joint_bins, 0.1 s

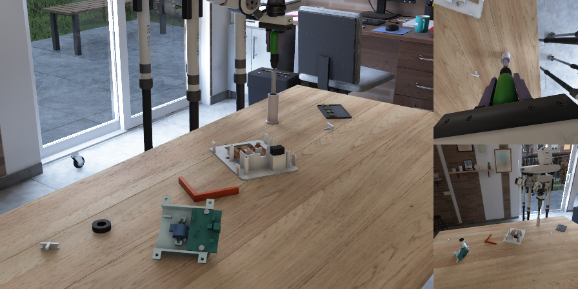R joints 106 108 -77 137 111 -85 122, 502 -171 270, 0 0 -100, -100 -1 0, 35. Torso joints 672. Base. Camera 1671 -1985 779, -57 73 -37, 79 62 0

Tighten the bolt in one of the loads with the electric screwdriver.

128 129 129 123 130 126 129 57 128 128 128 128
